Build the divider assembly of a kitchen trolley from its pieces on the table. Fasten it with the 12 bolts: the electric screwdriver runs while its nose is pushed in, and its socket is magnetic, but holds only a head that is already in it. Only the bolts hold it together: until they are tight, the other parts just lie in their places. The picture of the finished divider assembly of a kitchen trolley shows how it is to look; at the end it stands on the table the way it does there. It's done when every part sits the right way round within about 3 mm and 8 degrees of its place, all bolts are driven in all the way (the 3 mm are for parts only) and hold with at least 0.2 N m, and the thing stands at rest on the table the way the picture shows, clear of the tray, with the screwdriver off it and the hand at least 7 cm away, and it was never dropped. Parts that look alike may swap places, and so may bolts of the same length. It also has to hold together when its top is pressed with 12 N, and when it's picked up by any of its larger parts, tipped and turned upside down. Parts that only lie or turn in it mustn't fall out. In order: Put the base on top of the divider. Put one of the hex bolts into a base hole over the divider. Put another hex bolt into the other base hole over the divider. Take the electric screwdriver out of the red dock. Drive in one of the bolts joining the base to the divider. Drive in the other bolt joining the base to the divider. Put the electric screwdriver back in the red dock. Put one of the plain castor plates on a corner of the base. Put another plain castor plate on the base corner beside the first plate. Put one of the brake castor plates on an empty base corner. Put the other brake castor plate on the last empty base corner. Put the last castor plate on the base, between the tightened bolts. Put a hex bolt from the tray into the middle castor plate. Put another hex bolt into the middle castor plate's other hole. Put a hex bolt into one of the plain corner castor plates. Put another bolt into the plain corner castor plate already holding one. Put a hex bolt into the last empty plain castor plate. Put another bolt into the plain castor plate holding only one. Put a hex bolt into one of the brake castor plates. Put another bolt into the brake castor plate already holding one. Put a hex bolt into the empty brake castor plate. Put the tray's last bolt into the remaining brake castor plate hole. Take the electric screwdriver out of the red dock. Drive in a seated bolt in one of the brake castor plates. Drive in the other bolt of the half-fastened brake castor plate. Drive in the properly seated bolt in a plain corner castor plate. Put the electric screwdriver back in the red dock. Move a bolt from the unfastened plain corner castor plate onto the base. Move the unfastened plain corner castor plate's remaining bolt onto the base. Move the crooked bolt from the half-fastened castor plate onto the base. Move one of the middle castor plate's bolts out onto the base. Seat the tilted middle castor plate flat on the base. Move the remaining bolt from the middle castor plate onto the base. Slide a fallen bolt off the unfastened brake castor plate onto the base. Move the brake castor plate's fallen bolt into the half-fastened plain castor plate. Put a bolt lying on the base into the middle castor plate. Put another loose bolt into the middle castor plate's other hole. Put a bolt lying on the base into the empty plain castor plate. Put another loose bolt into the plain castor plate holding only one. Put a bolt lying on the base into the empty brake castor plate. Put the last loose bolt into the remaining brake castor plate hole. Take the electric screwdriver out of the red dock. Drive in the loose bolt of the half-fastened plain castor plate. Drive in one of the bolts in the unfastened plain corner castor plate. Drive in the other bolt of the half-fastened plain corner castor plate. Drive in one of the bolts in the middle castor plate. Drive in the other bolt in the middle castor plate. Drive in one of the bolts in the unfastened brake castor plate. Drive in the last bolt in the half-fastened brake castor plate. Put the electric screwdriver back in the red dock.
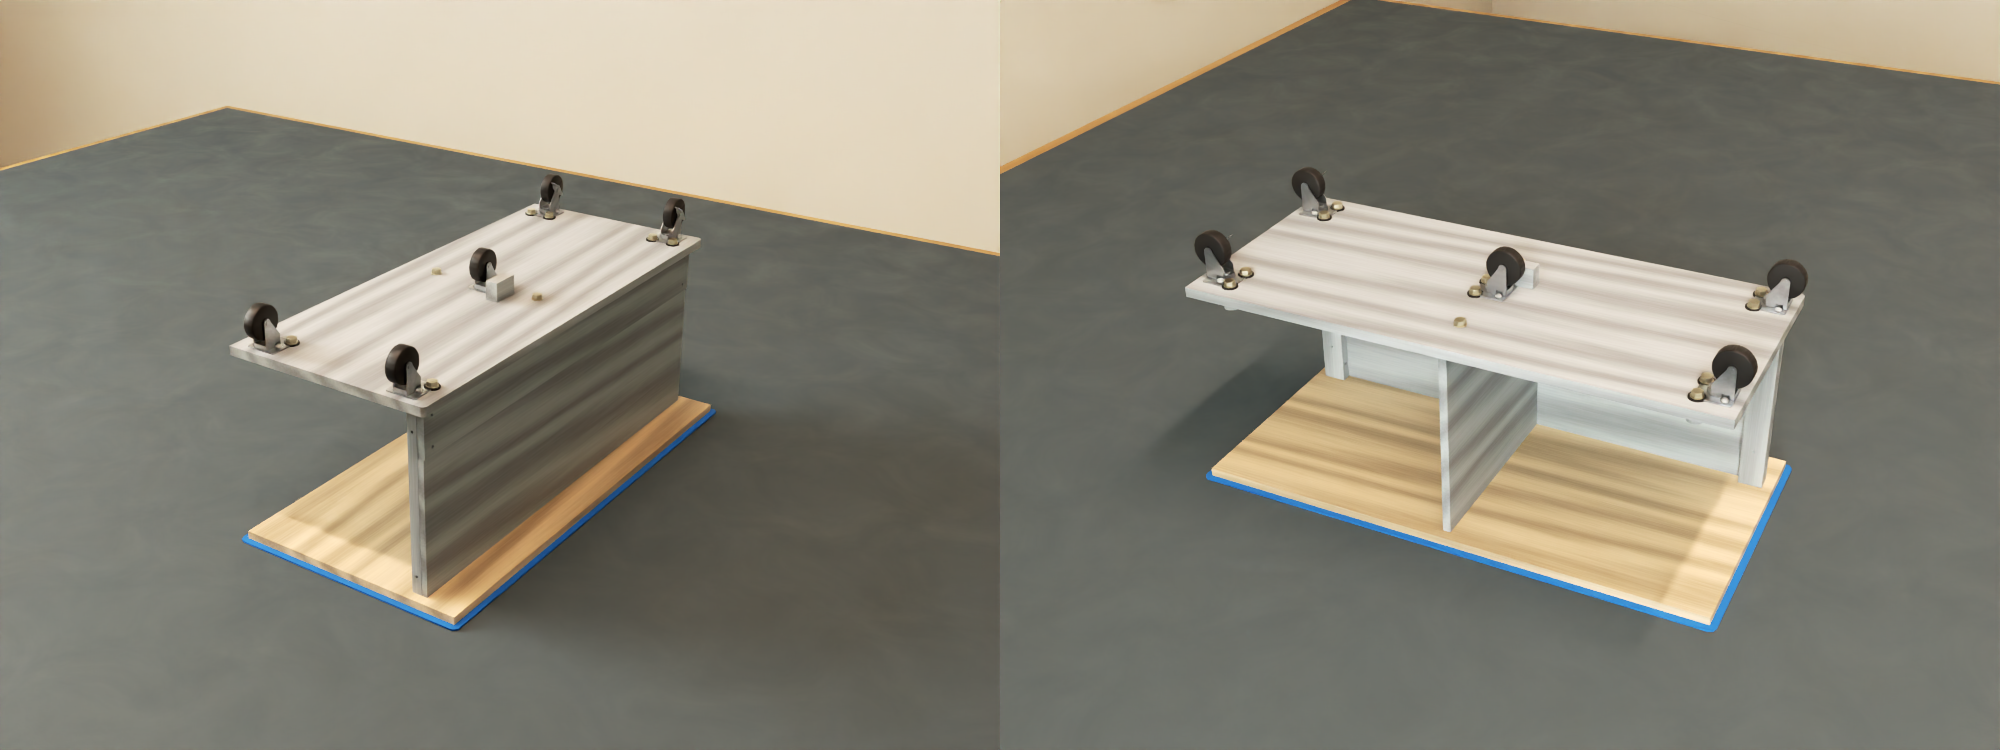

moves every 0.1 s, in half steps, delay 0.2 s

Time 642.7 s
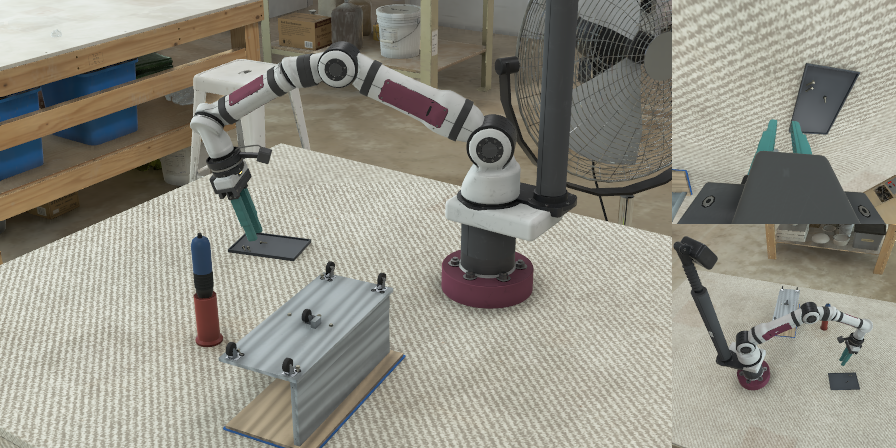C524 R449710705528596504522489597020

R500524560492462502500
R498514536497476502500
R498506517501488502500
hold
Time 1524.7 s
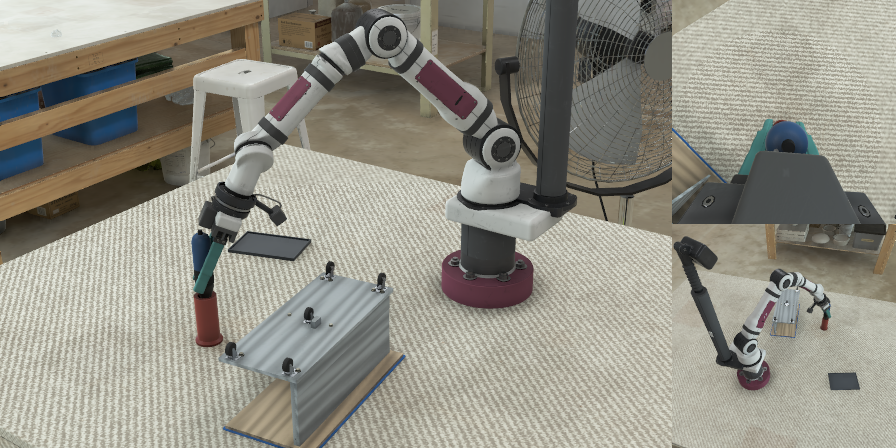C524 R430697627457590494486500599032

hold
R502502499
hold
hold
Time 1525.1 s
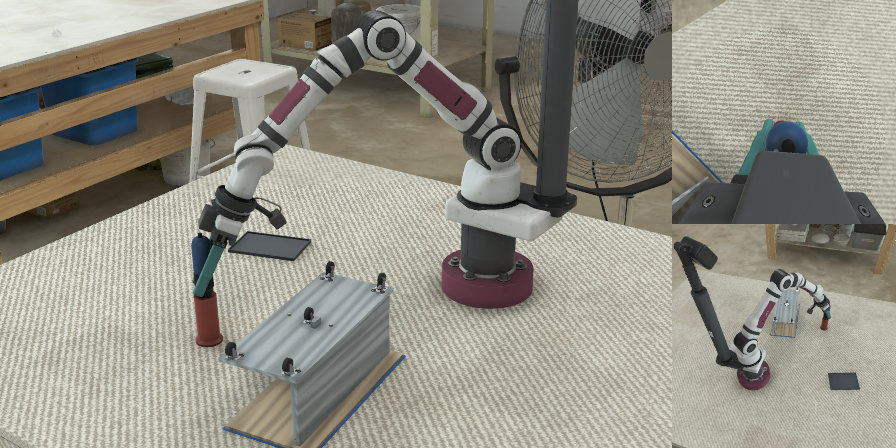C524 R429698627457590494486500599032

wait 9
R502502499500500500520
hold
hold
hold
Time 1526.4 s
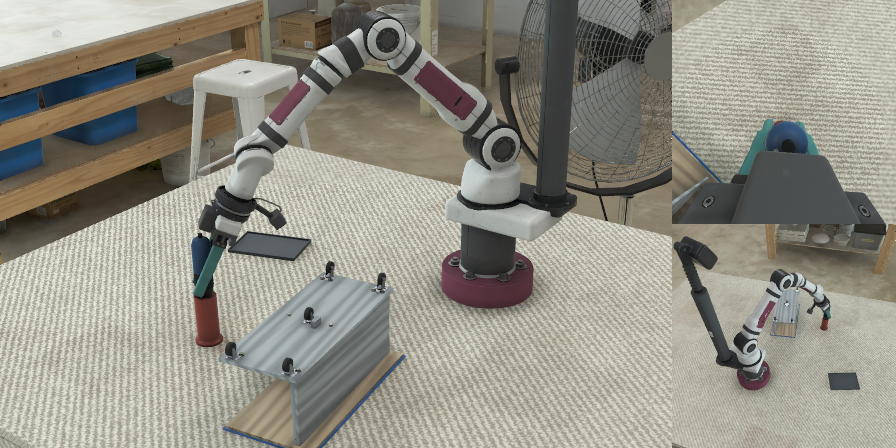C524 R429698627456590494486500599032

hold
R503494501
R505488501
R513478502
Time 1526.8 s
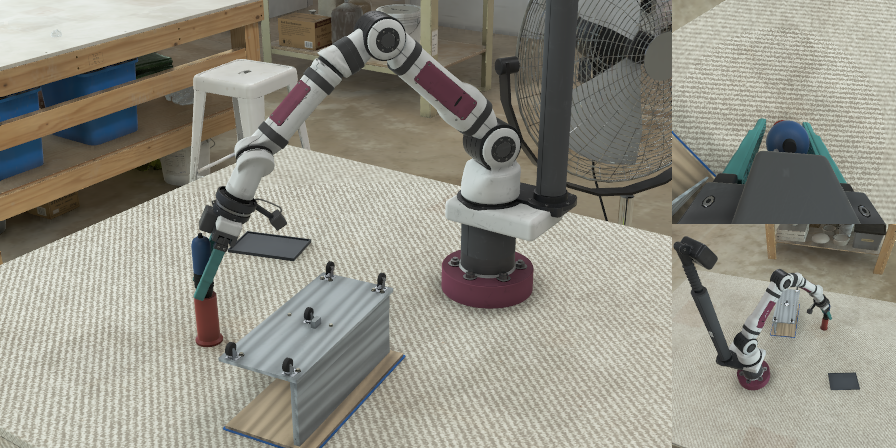C524 R430698627457590494486500599052

R518468503
R523458503
R527452503
R529452502
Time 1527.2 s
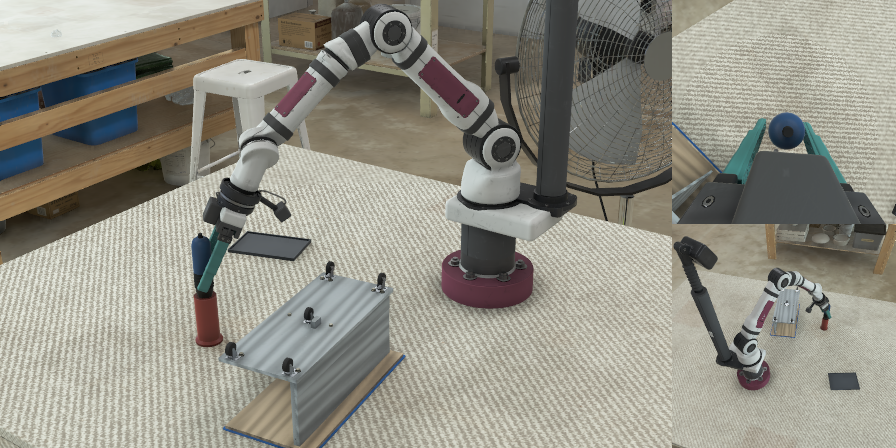C524 R432694627456590494486500599052

R527458503
R520470502
R512480500
hold
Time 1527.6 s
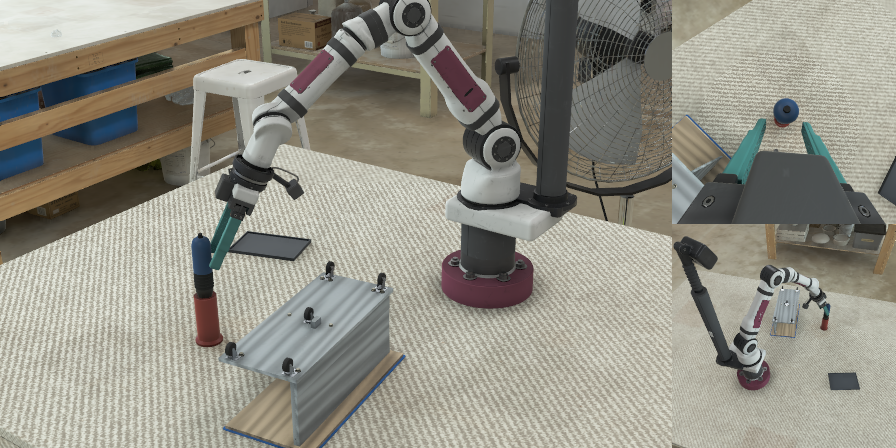C524 R438684628456590494486500599052

R503498501
hold
hold
hold
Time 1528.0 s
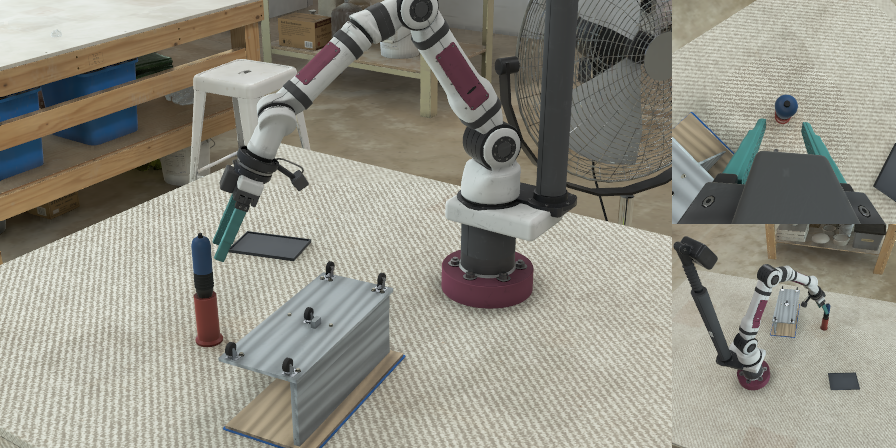C524 R439682628456590494486500599052

hold
hold
hold
hold
